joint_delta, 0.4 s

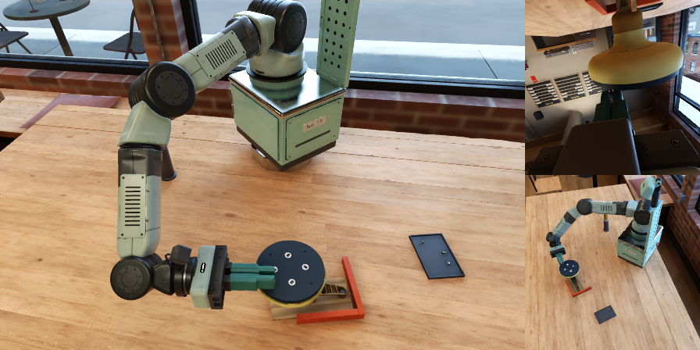R joints -16 89 33 57 41 88 46, 333 413 148, -81 59 -1, -59 -81 0, 6. Camera 496 680 667, -39 -63 -67, -83 55 -4

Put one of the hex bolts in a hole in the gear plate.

R498500498499499497501497
